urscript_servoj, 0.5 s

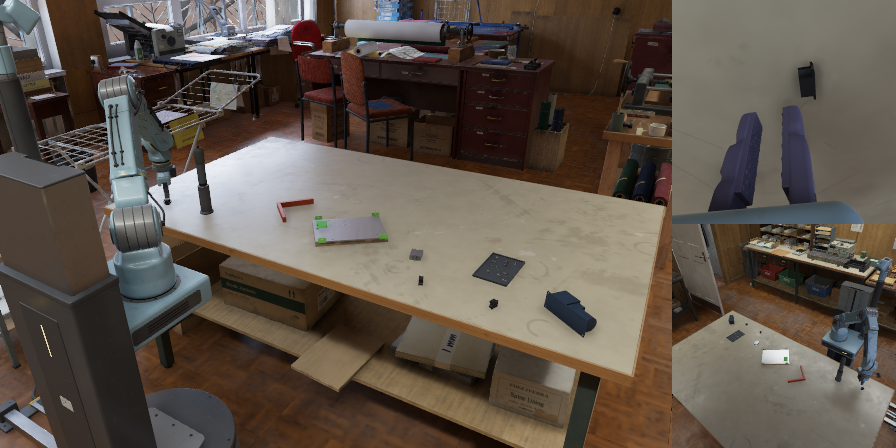R joints -52 43 -14 95 0 51 59, 465 367 813, 0 0 -100, 66 75 -1, 17. Torso joints 429. Base. Camera -699 -1091 1543, 76 48 -44, 53 -85 -2
servoj([-0.9008, 0.7462, -0.2490, 1.6648, 0.0075, 0.8919, 1.0258])
rq_move(194)
set_torso([0.429])
set_base([0.000, 0.000, 0.0000])

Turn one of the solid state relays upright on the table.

servoj([-0.9176, 0.8045, -0.2678, 1.5471, 0.0046, 0.9643, 1.0808])
